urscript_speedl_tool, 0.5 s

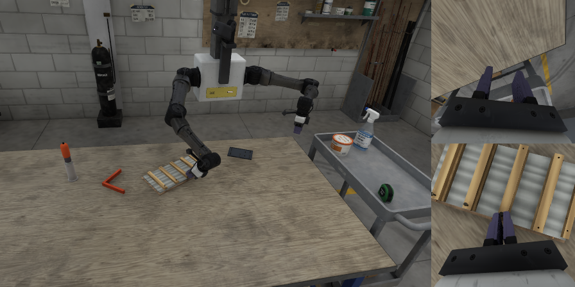R -73 927 1136, -60 75 30, 37 -8 93, 6. L 547 801 1447, 0 100 0, 45 0 89, 39. Base. Camera 969, 4 54 84, 100 -6 0

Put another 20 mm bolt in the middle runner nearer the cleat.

speedl(in_tool([-0.010, -0.002, 0.006, -0.05, 0.24, -0.01]), a=5) # right
rq_move(255) # right
speedl(in_tool([0.000, 0.000, 0.000, 0.00, 0.00, 0.00]), a=5) # left
rq_move(149) # left
set_base([0.000, 0.000, 0.000])
